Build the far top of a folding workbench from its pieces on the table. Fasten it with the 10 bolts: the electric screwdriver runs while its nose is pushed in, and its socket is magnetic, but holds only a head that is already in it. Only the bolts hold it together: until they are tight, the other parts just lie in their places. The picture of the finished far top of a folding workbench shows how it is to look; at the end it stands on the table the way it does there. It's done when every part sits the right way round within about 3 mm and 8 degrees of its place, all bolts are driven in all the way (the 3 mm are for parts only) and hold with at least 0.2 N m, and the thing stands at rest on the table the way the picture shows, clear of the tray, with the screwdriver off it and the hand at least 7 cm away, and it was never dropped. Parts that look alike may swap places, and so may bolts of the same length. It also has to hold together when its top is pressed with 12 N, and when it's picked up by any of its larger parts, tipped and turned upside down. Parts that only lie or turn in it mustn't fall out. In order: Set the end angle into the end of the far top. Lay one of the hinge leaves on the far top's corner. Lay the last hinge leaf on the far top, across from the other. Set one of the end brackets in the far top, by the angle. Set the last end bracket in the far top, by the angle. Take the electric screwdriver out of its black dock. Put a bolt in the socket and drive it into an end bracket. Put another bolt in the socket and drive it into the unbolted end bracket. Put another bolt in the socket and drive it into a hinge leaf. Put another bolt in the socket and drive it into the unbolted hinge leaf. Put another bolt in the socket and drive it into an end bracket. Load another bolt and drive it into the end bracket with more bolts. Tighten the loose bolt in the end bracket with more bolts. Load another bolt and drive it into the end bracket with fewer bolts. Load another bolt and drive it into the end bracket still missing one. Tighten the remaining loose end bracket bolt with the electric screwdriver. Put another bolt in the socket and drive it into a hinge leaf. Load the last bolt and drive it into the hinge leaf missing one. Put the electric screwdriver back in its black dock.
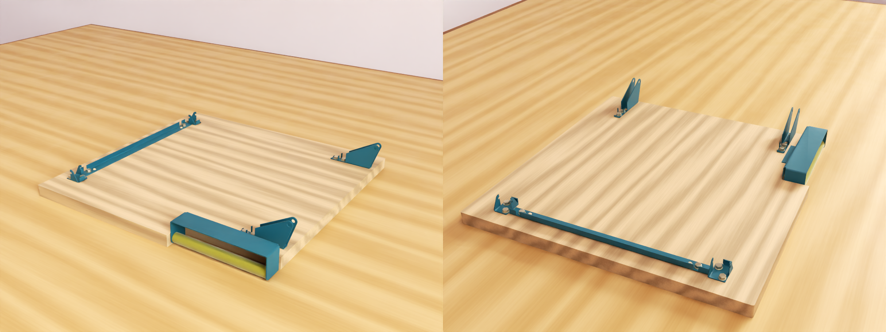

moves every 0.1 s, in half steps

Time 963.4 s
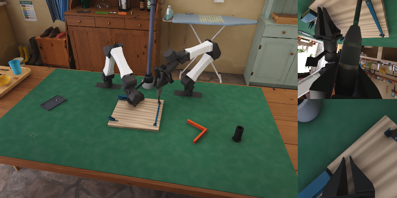C535 R492721568535586536576496435012 L511692550434553447563501422035

R477548499494496518500
hold
R477548497
hold
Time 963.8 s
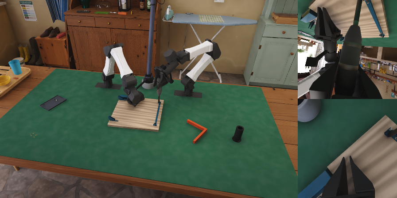C535 R492721568535586536576496435012 L511692550434553447563501422035

hold
hold
hold
hold
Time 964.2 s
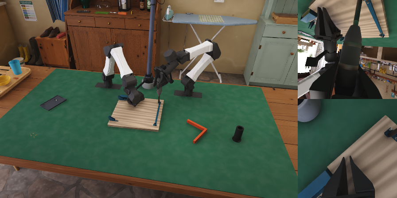C535 R492721568535586536576496435012 L511692550434553447563501422035

hold
hold
hold
hold
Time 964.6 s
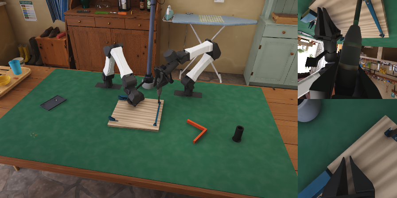C535 R492721568535586536576496435012 L511693550434553447563501422035

hold
L570614548
hold
hold
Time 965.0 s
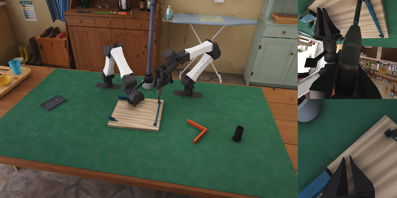C535 R492721568535586536576496435012 L511693549434553447564502423035

hold
hold
hold
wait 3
L568608549529504455500
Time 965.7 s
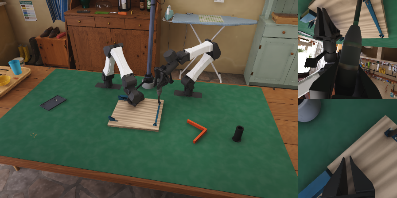C535 R492721568535586536576496435012 L511693550434553447563502423035

L549578538521504467500
L524540527513502483500
L507510515505500495500
L492486500498498502500
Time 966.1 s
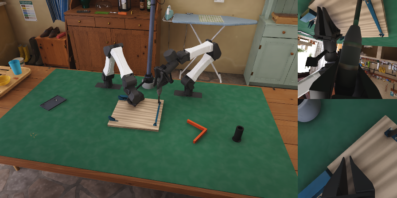C535 R492721568535586536576496435012 L511691550433551446564502423035

L484466491494494511500
L479448486490490519500
L475436481489488523500
L473426479485486526500
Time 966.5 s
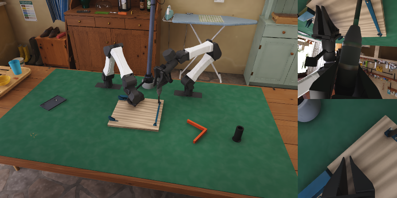C535 R492721568535586536576496435012 L510691550435550443567503426035

L471420480486490528500
L471418480
L473416479487496525500
L474416483487496523500
